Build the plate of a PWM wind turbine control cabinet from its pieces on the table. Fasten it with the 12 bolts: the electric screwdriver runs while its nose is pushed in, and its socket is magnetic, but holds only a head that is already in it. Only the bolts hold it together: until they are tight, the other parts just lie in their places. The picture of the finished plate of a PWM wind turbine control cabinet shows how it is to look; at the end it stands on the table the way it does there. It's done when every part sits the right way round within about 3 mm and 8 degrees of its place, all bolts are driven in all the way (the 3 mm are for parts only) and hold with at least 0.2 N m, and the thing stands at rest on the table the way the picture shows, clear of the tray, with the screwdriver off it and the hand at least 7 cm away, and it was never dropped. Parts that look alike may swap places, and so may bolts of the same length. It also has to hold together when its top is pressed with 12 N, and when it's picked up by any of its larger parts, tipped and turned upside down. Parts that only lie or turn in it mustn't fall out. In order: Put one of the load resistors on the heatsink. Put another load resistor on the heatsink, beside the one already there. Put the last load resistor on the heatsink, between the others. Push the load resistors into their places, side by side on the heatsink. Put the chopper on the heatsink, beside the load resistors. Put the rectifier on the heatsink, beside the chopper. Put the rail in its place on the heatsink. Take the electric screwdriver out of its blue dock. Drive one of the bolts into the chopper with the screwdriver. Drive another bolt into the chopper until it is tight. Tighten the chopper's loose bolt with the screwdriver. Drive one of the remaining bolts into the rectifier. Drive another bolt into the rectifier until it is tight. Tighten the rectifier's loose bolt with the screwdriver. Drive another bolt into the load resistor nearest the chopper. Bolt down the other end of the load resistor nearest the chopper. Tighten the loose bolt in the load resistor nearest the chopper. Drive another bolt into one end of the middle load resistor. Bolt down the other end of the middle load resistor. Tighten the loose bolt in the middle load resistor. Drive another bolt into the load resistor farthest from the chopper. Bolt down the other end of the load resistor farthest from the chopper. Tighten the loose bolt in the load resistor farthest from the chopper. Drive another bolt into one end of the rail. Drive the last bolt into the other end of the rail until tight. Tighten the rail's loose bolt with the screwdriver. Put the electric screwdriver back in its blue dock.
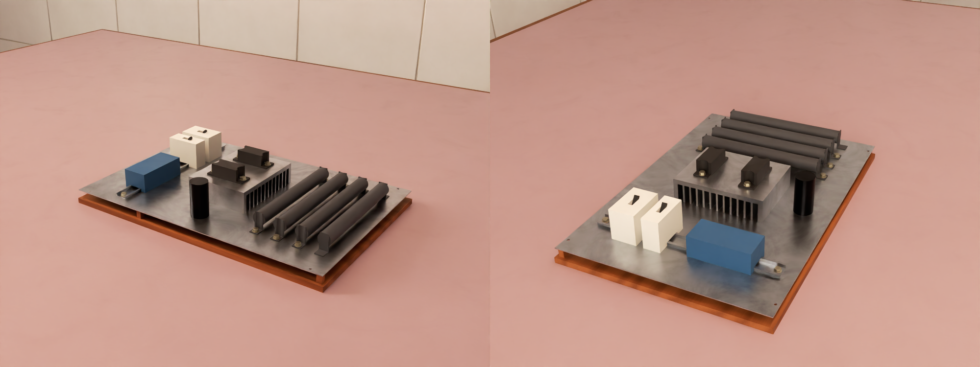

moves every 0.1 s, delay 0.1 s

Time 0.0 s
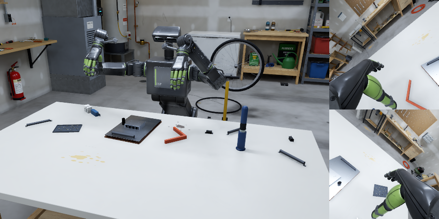C521 R399601657501600500473500404096t515488623i521606624m504606625r487607622l472604602e375609718 L510601597500600500528500596096t515512623i521394624m504394625r487393622l472396602e568607639

R501499501 L501499501
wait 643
R501497501 L501497501
R501493501 L501493501
R501487501e500488500 L501487501e500488500
R501481501e499480501 L501482501e501482500
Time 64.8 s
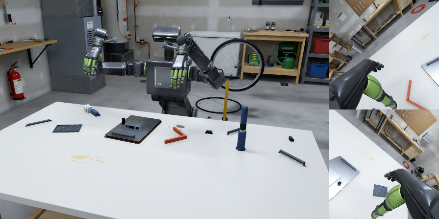C521 R399599657501600500472501404096t515488623i521606624m504606625r487607622l472604602e376608718 L510599597500600500528500596096t515512623i521394624m504394625r487393622l472396602e567606639

R501476500e499476501 L501476501e502477500
R501473500e500474500 L501474500e501474500
R501469501e500470500 L501469500e500470500
R501466502e499467500 L502466501e500468499
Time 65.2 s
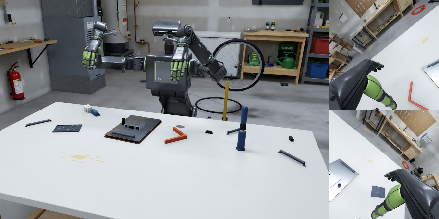C521 R399588656501600500473501404096t515488623i521606624m504606625r487607622l472604602e376598718 L510589597500600500527500596096t515512623i521394624m504394625r487393622l472396602e568596639

R501464501e499465500 L501464502e501466499
R502463501e499464499 L501464501e501465498
R502464501e498465499 L501465501e501466497
R501466501e497467499 L501466501e501467496
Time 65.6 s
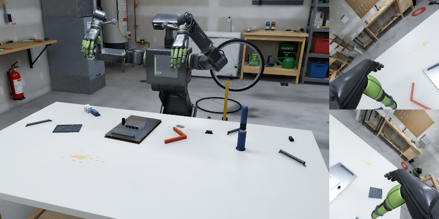C521 R399573657501600500473501404096t515488623i521606624m504606625r487607622l472604602e376583719 L510573597500600500528500596096t515512623i521394624m504394625r487393622l472396602e567581640

R501468501e496469498 L501468501e502470495
R501472501e495472498 L501472501e502473494
R501477501e495477498 L501477501e502478493
R501482501e494482498 L501482501e502483493
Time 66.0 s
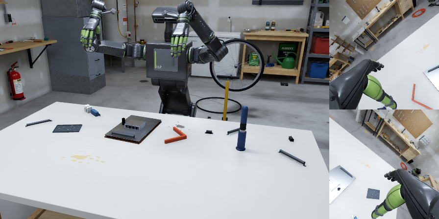C521 R399560657501600500473501404096t515488623i521606624m504606625r487607622l472604602e377570719 L510561597500600500528500596096t515512623i521394624m504394625r487393622l472396602e567567641

R501488501e495488498 L501488501e502489493
R501494501 Le502495494
Re496498498
Le501500497
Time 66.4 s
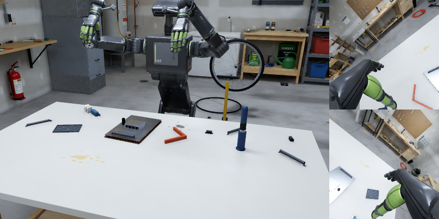C521 R399556657501600500473500404096t515488623i521606624m504606625r487607622l472604602e376564719 L510557597500600500528500596096t515512623i521394624m504394625r487393622l472396602e567562639

R502499501e500501497
hold
hold
hold
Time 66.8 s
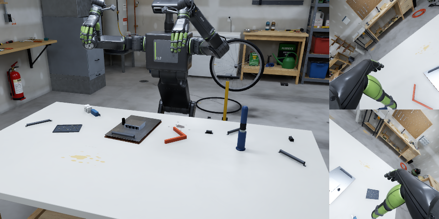C521 R399557656501600500473500404096t515488623i521606624m504606625r487607622l472604602e375565719 L510557597500600500527500596096t515512623i521394624m504394625r487393622l472396602e568563639

hold
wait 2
Lr500503501
Li501500500m501500500r500525500l501510505
Li502500500m502500500r501555484l504540505
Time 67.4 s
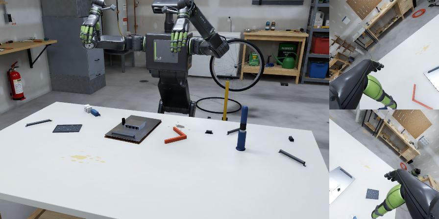C521 R399556656501600500473500404096t515488623i521606624m504606625r487607622l472604602e375565719 L510557597500600500528500596096t515512623i521394624m504394625r487394622l472396602e568562639

Li502500500r502558458l507562483
Lr502536448l506550456
Lr501511463l503522457
Ll500501478
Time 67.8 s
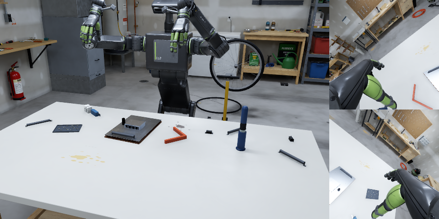C521 R399556657501600500473500404096t515488623i521606624m504606625r487607622l472604602e375565719 L510557597500600500528500596096t515512623i523395624m506394625r489459582l478460585e568562639

Lr500499497l500500494
Lr501500499l501500498
Ll501500498
Ll501500498
hold
Rr500499500 Ll500500499
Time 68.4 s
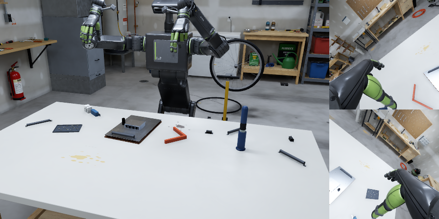C521 R399556657501600500473500404096t515488623i521606624m504606625r487607622l472604602e375564719 L510557597500600500528500596096t515512623i523394624m506394625r491460566l479462561e568562639

Ri501500500m501500500r500482501l500495503
Ri502500500r501452490l503467506
Ri502500500m502500500r502439461l507440489 Ll500499499
Rr502458450l507444459
Rl502473455
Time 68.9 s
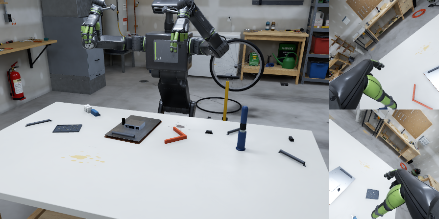C521 R399556657501600500473500404096t515488623i523605624m505606625r488555608l476566607e375564719 L510557597500600500528500596096t515512623i523394624m506394625r491460566l479461560e568562639

Rr501498482l501496474
hold
Rr500500498l501500498
Rr500500498
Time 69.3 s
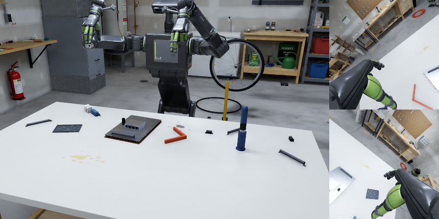C521 R399556657501600500473500404096t515488623i523606624m506606625r490540568l479539564e375564719 L510557597500600500528500596096t515512623i523394624m506394625r491460566l479461560e568562639

Rl500500498
Rl500500498
Rl500500498
R503500500499500499500
R505501498499500497500
R508503496499501494500
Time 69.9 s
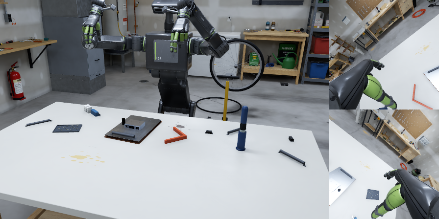C521 R399557656502600500473500404096t515488623i523606624m506606625r490540566l479539560e375565719 L510557597500600500528500596096t515512623i523394624m506394625r491460566l479461560e568562639

R512504493498502491500e499503501
R516506492497502488500
R520508491497502485500e498506504
R523509490497503482500
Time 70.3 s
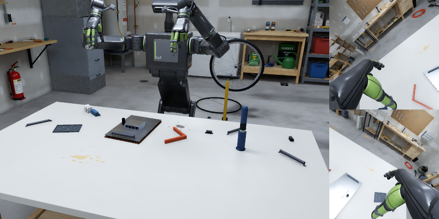C521 R406559653517598496470502405096t515488623i523606624m506606625r490540566l479539560e375566719 L510557597500600500528500596096t515512623i523394624m506394625r491460566l479461560e568562639

R526507490498505478500e498508504
R530507490499505474500e498508506
R532506491501506470500e498510507
R533505492503508467500e498512506
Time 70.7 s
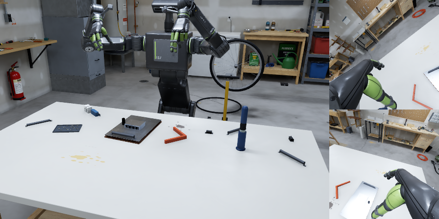C521 R419563648549587493466512407096t515488623i523606624m506606625r490540566l479539560e374570721 L510557597500600500527500596096t515512623i523394624m506394625r491460566l479461560e568562639

R533500493505510463500e498511506
R533497493508511460500e497511508
R531496494512511457500e498512509
R527492494515512454500
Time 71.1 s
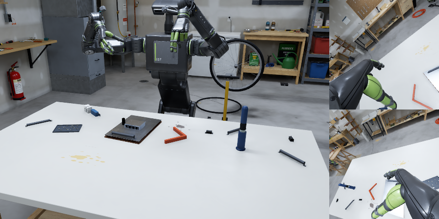C521 R434561644587548489467541415096t515488623i523606624m506606625r490540566l479539560e373575724 L510557597500600500528500596096t515512623i523394624m506394625r491460566l479461560e567563639

R522486494518513450500e498511511
R518482494522512446500
R511474493525511443500e499510508
R503469491527509441500
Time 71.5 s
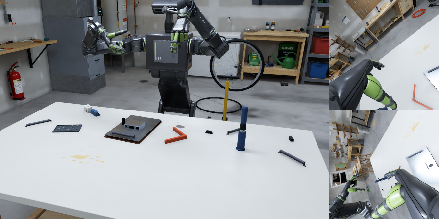C521 R443551640595479476501578438096t515488623i523606624m506606625r490540566l479539560e372580728 L510557597500600500528500596096t515512623i523394624m506394625r491460566l479461560e568562639

R494469488528507440500e500508505
R485472485529506439500
R476479482531506439500
R470491480532505440500
